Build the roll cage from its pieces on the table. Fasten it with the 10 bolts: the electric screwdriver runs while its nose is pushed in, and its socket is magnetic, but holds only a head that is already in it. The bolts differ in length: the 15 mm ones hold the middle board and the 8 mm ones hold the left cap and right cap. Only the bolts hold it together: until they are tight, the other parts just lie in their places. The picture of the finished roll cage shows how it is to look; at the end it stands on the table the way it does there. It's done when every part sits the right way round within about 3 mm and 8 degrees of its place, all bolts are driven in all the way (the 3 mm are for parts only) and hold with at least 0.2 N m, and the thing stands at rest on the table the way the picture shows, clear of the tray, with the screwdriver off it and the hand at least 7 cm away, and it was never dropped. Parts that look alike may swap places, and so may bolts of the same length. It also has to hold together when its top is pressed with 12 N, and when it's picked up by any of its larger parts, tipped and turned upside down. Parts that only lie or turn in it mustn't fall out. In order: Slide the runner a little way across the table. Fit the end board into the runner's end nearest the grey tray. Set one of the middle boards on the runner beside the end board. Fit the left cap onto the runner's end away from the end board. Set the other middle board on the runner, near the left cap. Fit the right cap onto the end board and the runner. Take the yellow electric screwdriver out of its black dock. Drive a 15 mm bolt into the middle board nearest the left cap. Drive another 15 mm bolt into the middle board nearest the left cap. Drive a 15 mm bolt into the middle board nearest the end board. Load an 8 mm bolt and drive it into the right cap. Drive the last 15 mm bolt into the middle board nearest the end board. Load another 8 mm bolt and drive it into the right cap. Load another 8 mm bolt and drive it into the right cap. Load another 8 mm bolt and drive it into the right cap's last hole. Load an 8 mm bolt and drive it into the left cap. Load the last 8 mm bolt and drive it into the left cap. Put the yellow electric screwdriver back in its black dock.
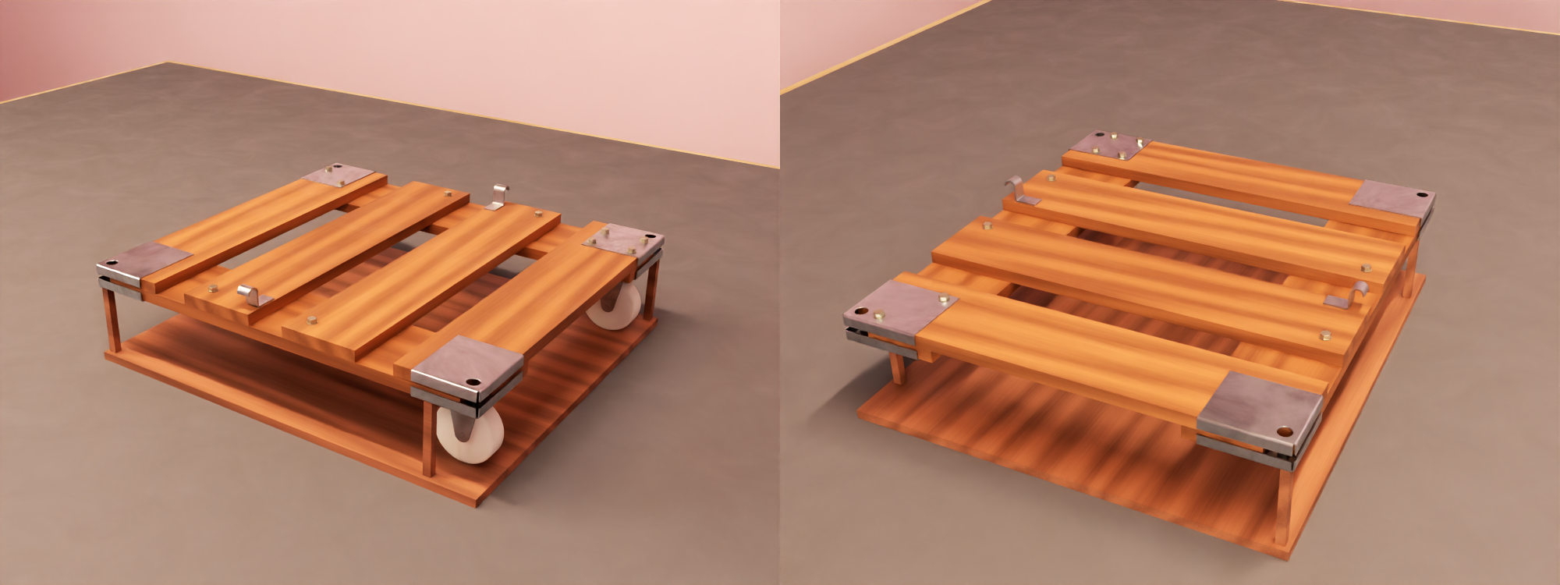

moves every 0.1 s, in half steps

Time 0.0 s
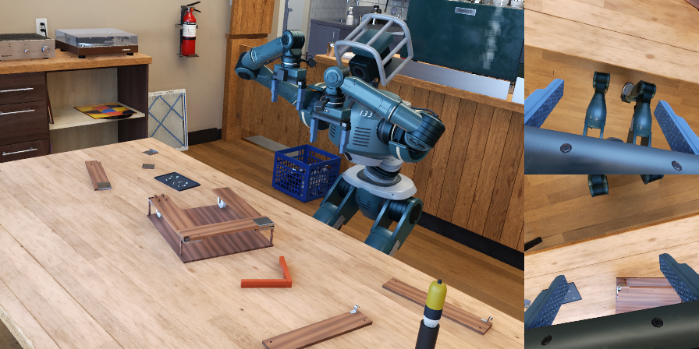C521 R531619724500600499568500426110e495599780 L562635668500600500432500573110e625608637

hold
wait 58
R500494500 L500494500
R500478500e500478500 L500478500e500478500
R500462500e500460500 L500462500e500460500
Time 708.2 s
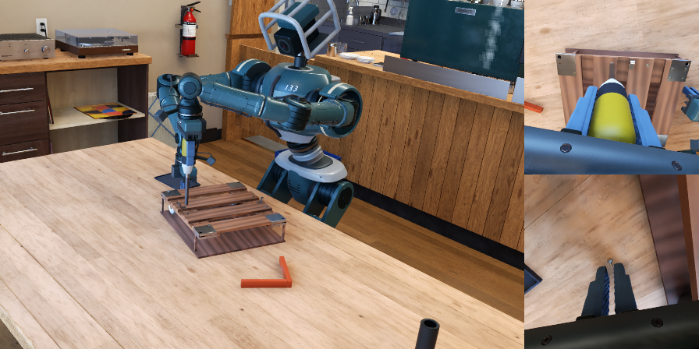C521 R452700692500600499538500408008e426621758 L461643629501600499468501595035e532605641

R502510499 L508524500
R500508500 L505522503
R500506500 L503516503
L502510501
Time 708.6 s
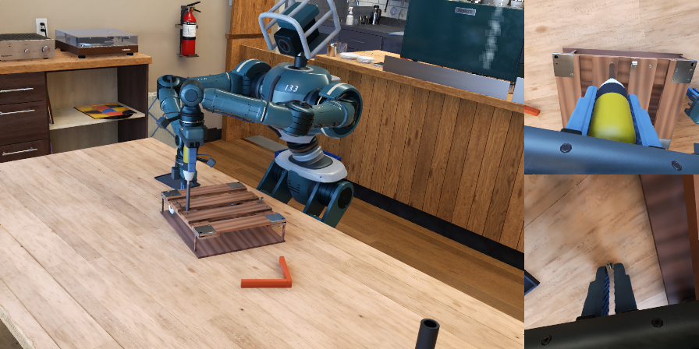C521 R452701692500600499538500408008e426621758 L462647629501600500468501595035e534607640

hold
L500500500
R500500500500500500492
hold
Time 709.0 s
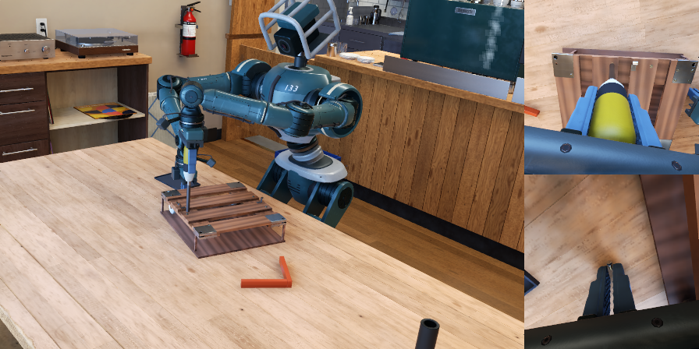C521 R452701692500600500538500408002e426621758 L462648629501600500468501595035e534608639

hold
hold
hold
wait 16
L500500500
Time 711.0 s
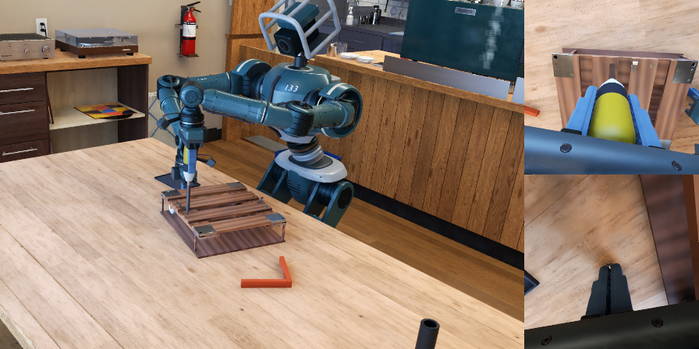C521 R452701692500600500538500408002e426621758 L462648629501600500468501595035e534608639

L500502500
L500506500
L500506500
L498504501
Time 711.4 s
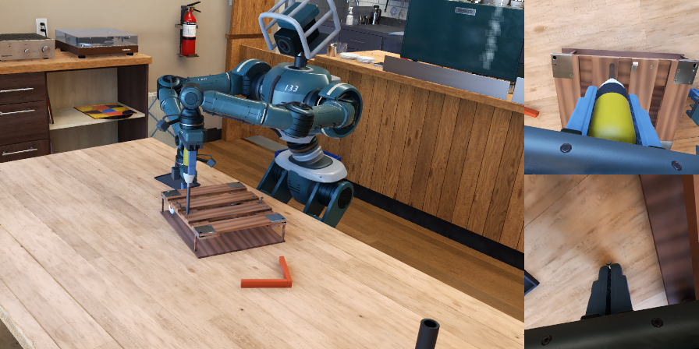C521 R452701692500600500538500408002e426621758 L462649629501600500468501595035e534609639

L500502500
L500502500
L502502499501486502500
L501502502500470500500
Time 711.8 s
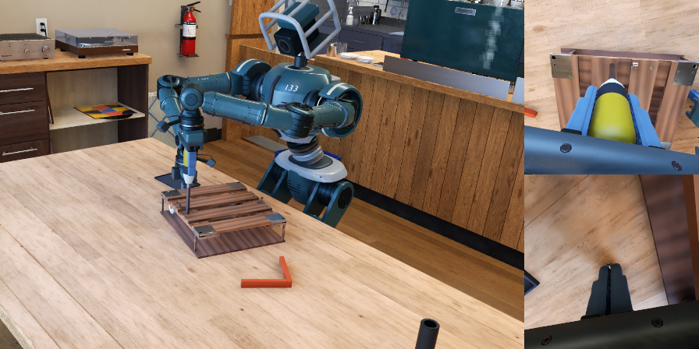C521 R452701692500600499538500408002e426621758 L462650629501600500464500593035e535609639

L501502502498462501500
L499500502500462500500
L498500501500460500500
L498502501500460500500
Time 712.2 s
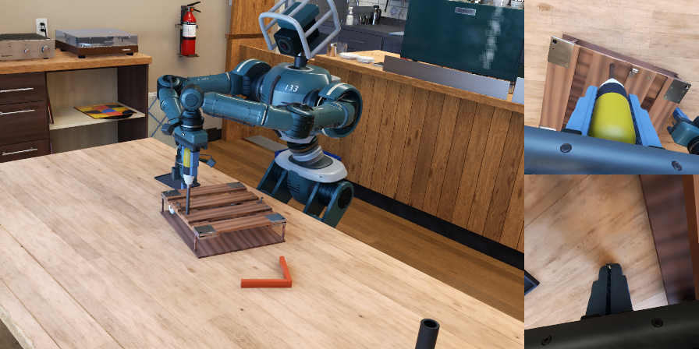C521 R452701692500600499538500408002e426622758 L462650630501600500440501580035e534609639

L498502501500462500500
L500502500500462500500
L500500500500460500500
L500502500500460500500
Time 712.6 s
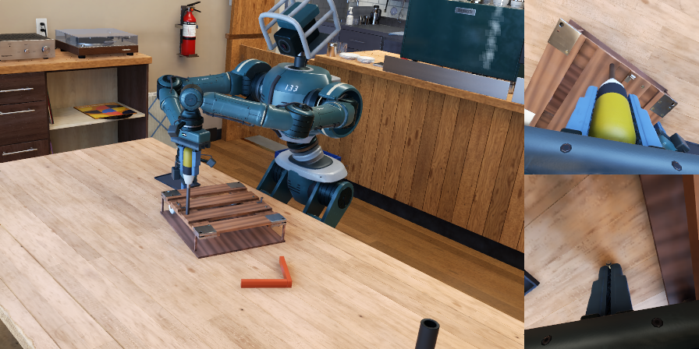C521 R452701692500600499538500408002e426622758 L462650630501600500419501559035e534609639

L500502500500462500500
L500500500500462500500
L500500500500460500500
L499502498500460500500
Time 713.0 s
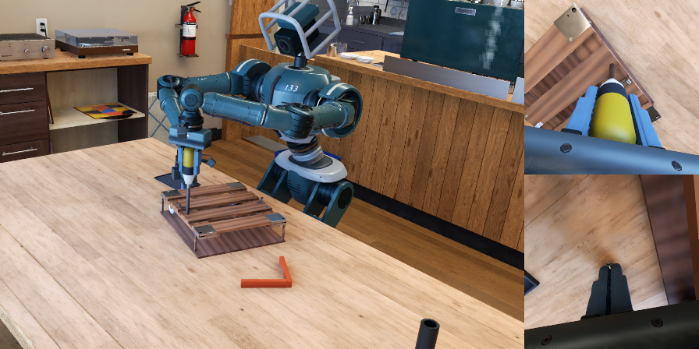C521 R452701692500600500538500408002e426622758 L461650630501600500406500534035e534609639

L498502501500460500500
L498500501500462500500
L500500500500476500500
hold
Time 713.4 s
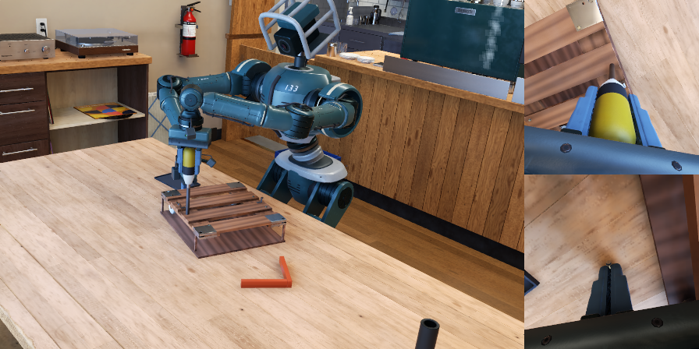C521 R452701692500600499538500408002e426622758 L461650630500600501401500511035e534609639

hold
hold
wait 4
L500504500
L500506500
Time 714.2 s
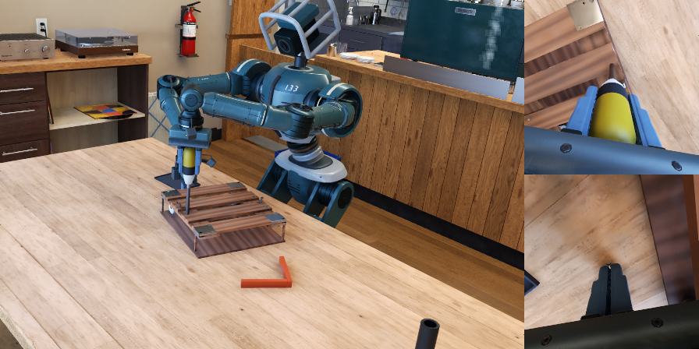C521 R452701692500600499538500408002e426622758 L461650630500600501400500510035e534609639

L500508500
L500508500
L500510500
hold
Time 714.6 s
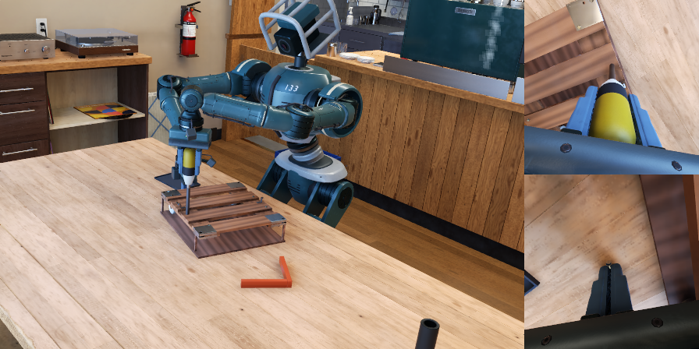C521 R452701692500600499538500408002e426622758 L461651630500600501400500509035e534610639

hold
L500510500
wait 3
L500510500
hold
hold
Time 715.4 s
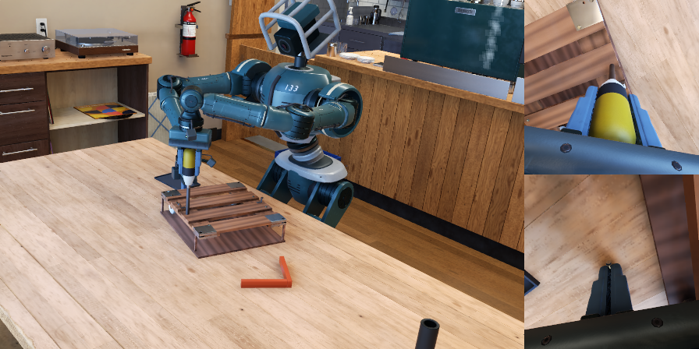C521 R452701692500600499538500408002e426622758 L461651630500600501400500509035e534610639

hold
L500512500
hold
hold
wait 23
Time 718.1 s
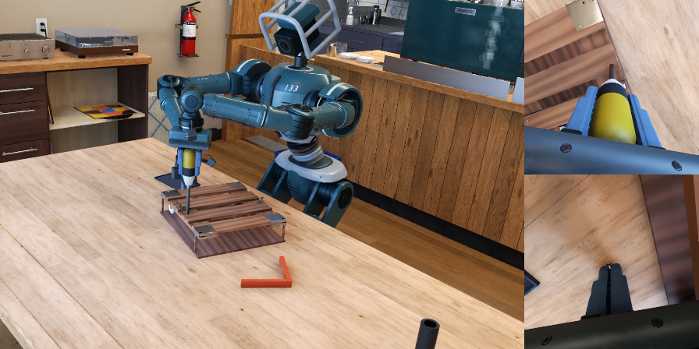C521 R452701692500600499538500408002e426622758 L461651630500600501400500509035e534610639

hold
hold
hold
hold
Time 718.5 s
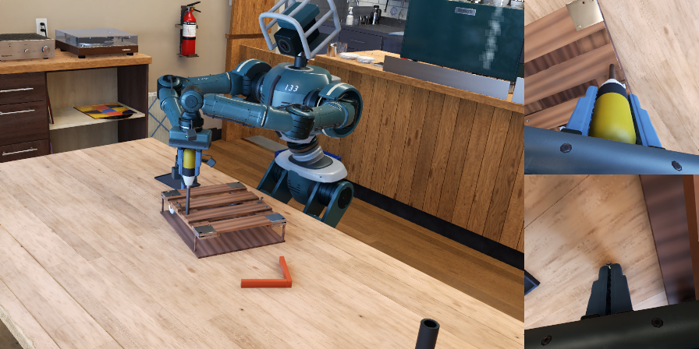C521 R452701692500600499538500408002e426622758 L461651630500600501400500509035e534610639

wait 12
R500498500 L500508500
R500492500 L500504500
R498478501 L499496498
R498466501498502499500 L499486498
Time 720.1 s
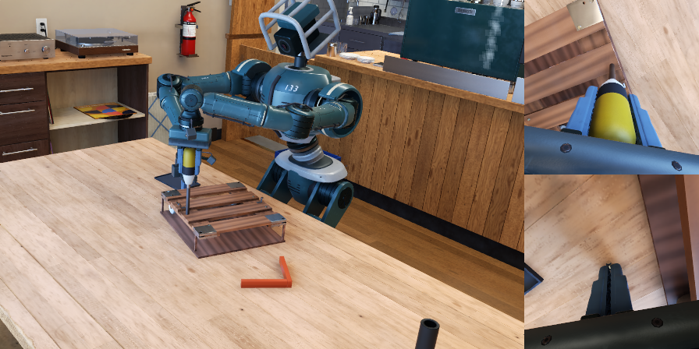C521 R452699692500600499538500408002e426620759 L461650630500600501400500510035e534609639

R499458502494508493500 L505474503
R502460506490516486500 L511456509
R501466510483528476500 L526452524
R501476512474540466500 L542464538e544476479
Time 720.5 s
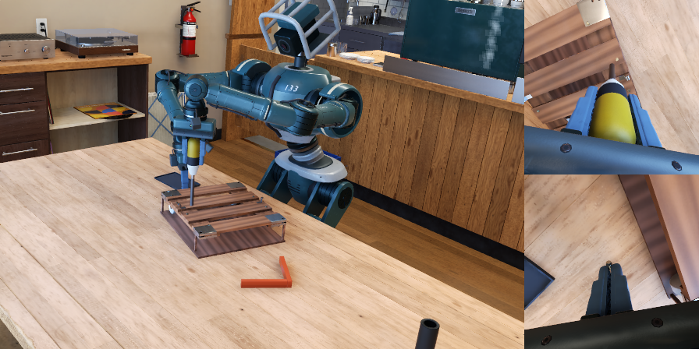C521 R452690693512599488523486404002e423618767 L465643633500600501400500510035e536606638

R500484515471546456500 L559478552e559476473
R498486515473546451500 L570486563
R498486515477544450500 L574492568e566478477
R499486517479544448500 L576496568
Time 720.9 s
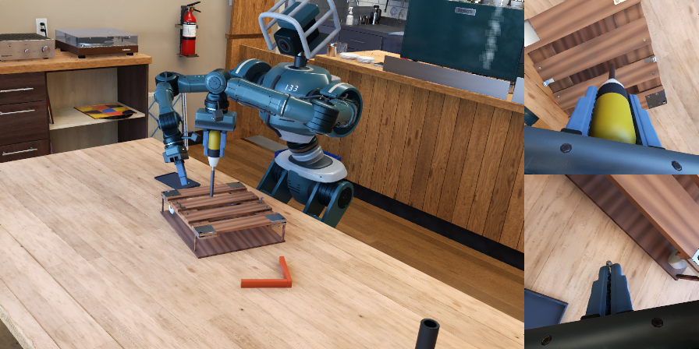C521 R452688696533588466487468406002e420625787 L477641644500600500400500510035e550602633

R497484520481542443500 L575496566
R495482520484540436500 L572498562501500498500
R495480518485536434500 L572498562e545494491
R495480518487530433500 L575498564
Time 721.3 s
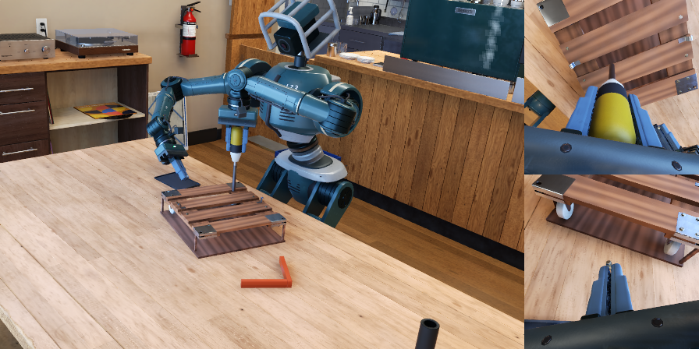C521 R451683701555559441443475422002e423632804 L495640659501600500400501510035e561601630

R495480518490524436500 L572496562
R495482518493520440500 L566496556
R496484514494516452500 L550498544
R496490509495510468500 L534498530
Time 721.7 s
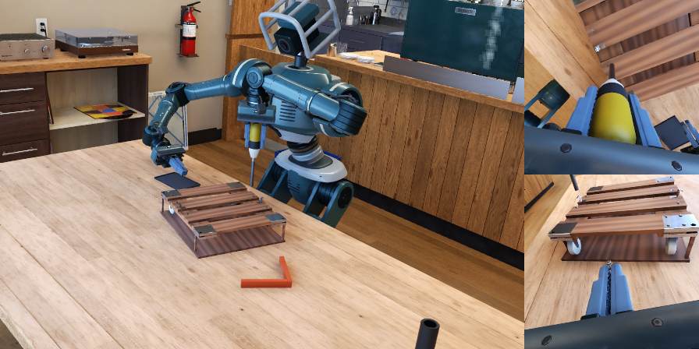C521 R449680704564531430427497431002e427639812 L507640669501600501400501510035e568601629

R499494502497504484500 L517498516
hold
R502500499499500498500
hold
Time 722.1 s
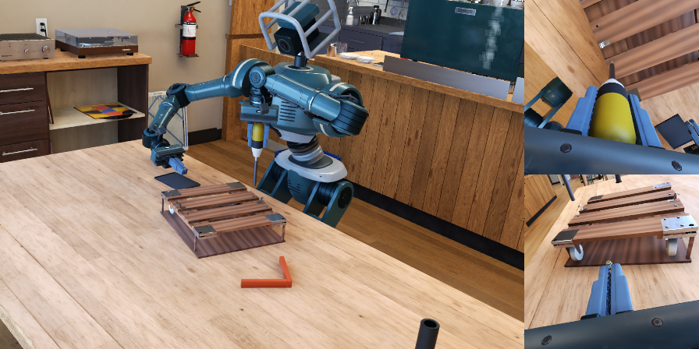C521 R449679704565528429427499432002e428641813 L509640670501600501400501510035e569601629

hold
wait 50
L500500500
L501504502
L501508502
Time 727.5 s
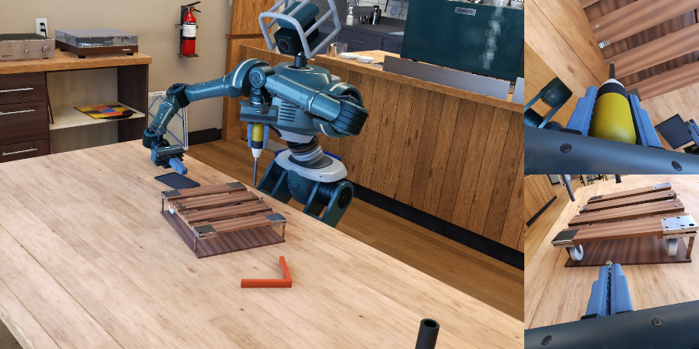C521 R450679704565528429427499432002e428641813 L508640670501600501400501510035e569601629

L501514502
L501520504e504504499
L501524504500498500500
L501520502
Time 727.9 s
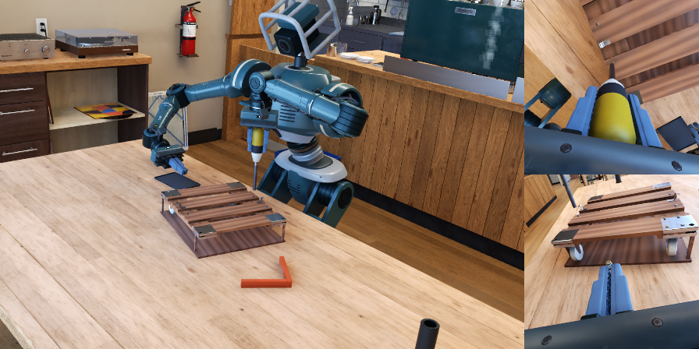C521 R450679704565528429427499432002e428641813 L509645671501600501400501509035e569602628

L501516502
L501514502
L501508502
L501504502
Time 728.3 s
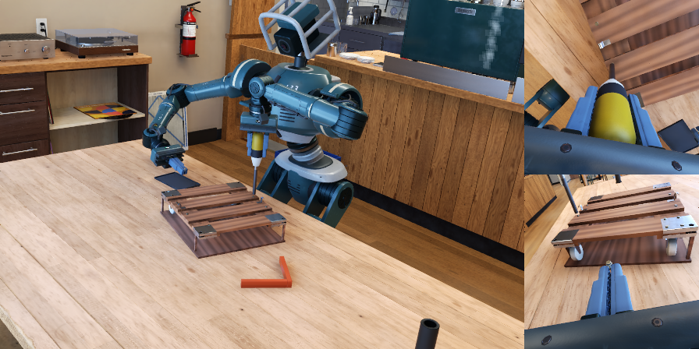C521 R449679704565528429427499432002e428641813 L509648671501600501400501509035e569604628

hold
hold
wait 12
L498498499
L498500499
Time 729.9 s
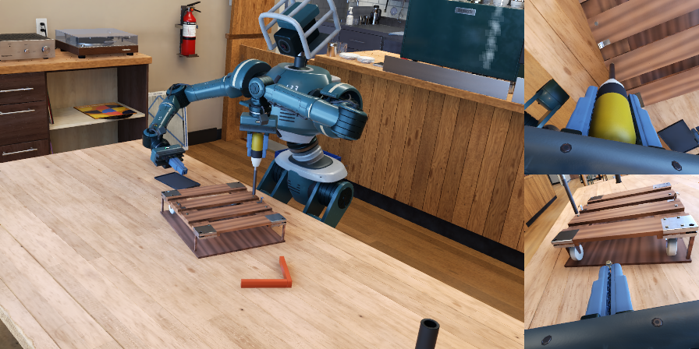C521 R450679704565528429427499432002e428641813 L509648671501600501400501509035e569604628

L498502499
hold
L500502500
L500502500
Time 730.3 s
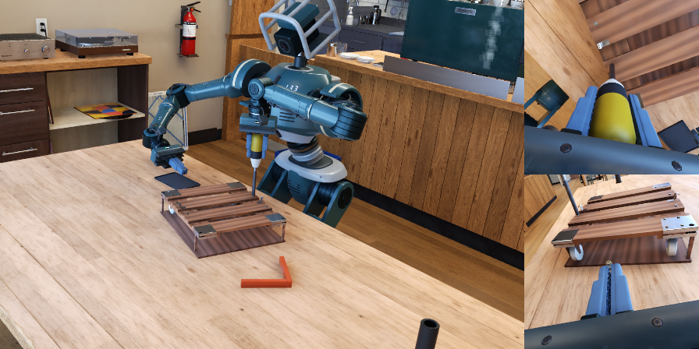C521 R450679704565528429427499432002e428641813 L508649671501600501400501509035e569604628

L502504499500508500500
L502502499500522500500
L502502501500534500500
L501502502500538500500
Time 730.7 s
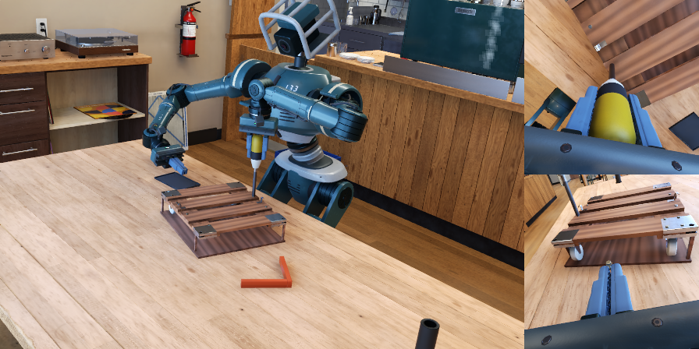C521 R450679704565528429427499432002e428641813 L509650671501600501403501522035e569605628

L501502502500540500500
L500502500500540500500
L500502500500540500500
L500502500500540500500
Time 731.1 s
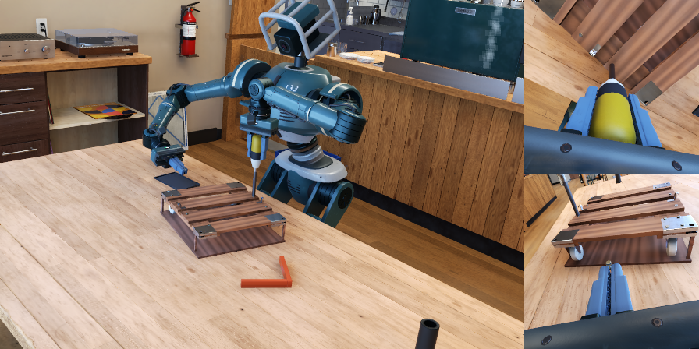C521 R450679704565528429427499432002e428641813 L509650671501600500415501553035e568606628

L500500500501540502500
L501500498501538502500
L499500498502538501500
L500500500500538500500
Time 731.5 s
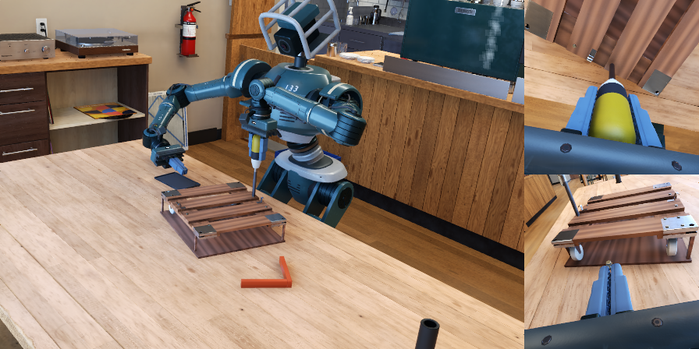C521 R450679704565528429427499432002e428641813 L509650671501600501433500574035e569608628

L500502500500540500500
L500500500500540500500
L499500498500540500500
L500500500500538500500
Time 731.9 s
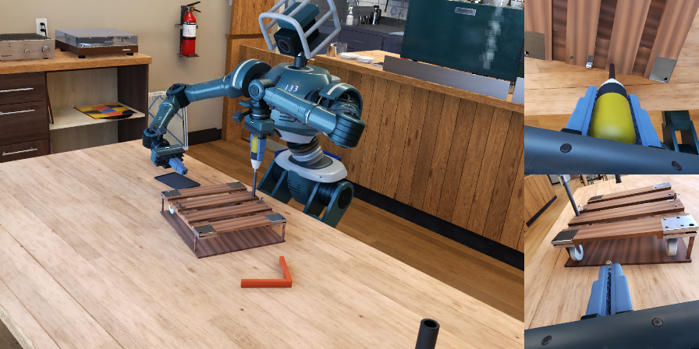C521 R450679704565528429427499432002e428641813 L509650671502600500458501591035e568609628

L500500500501530502500
L500498500501518502500
hold
hold
hold
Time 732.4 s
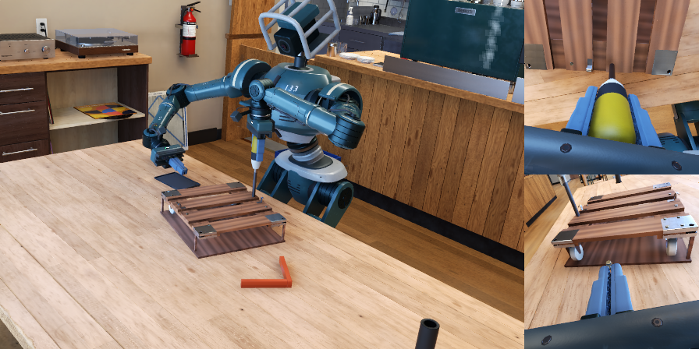C521 R450679704565528429427499432002e428641813 L509650671501600500468500595035e568610628

Le479568500
Re498492499
Le492532500
R498496501
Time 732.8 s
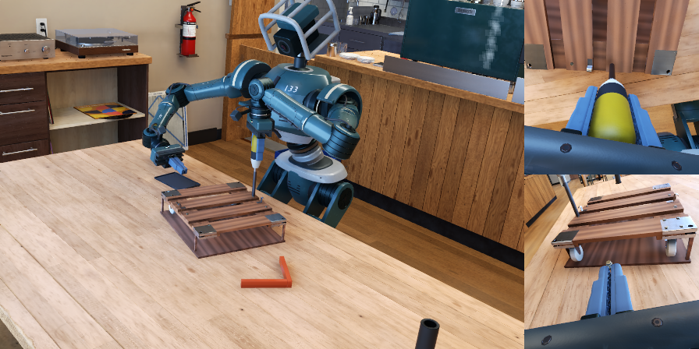C521 R449679704565527429426499432002e428640813 L509650671502600500468500595035e565618628

L502506499
L500506500
hold
hold
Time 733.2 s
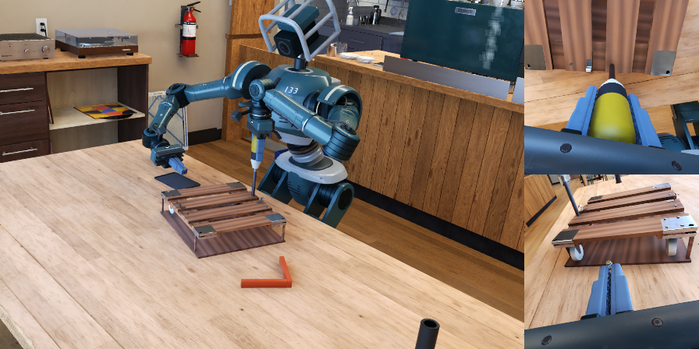C521 R449679704565528429427499432002e428641813 L509650671501600500468500595035e565619628

L502506499
L501508498
hold
hold
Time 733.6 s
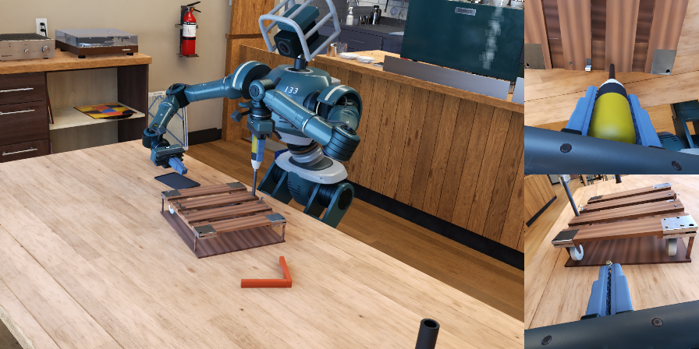C521 R449679704565528429427499432002e428641813 L509650671501600501468500595035e565619628

hold
L500508500500500500500
L500506500
hold
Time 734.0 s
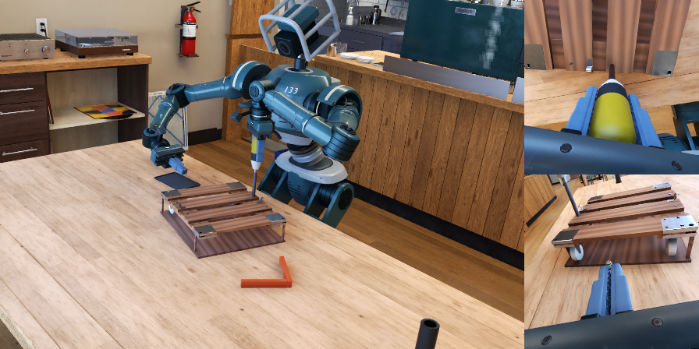C521 R449679704565528429427499432002e428641813 L509651671501600500467500594035e565619628

L500506500
hold
hold
L500508500
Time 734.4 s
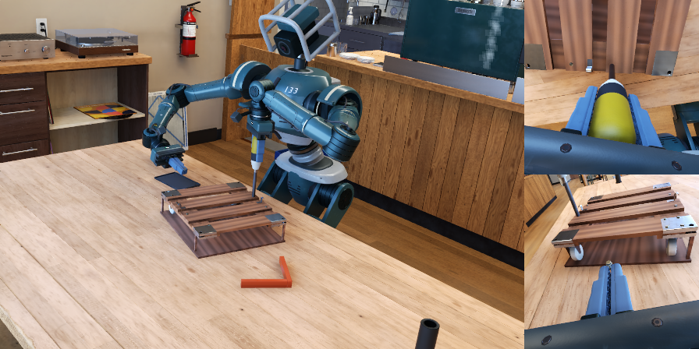C521 R449679704565528429427499432002e428641813 L509651671501600500468500595035e565619628

hold
hold
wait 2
Le487544504
hold
